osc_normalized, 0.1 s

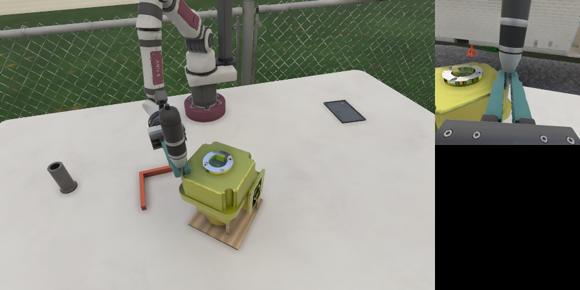R 514 -133 204, 99 16 -4, 16 -99 -1, 10. Camera 866 -125 561, -74 15 -65, 22 97 -4

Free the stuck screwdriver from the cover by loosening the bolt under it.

[0.001, 0.000, 0.000, -0.004, -0.001, 0.092, 0.99]
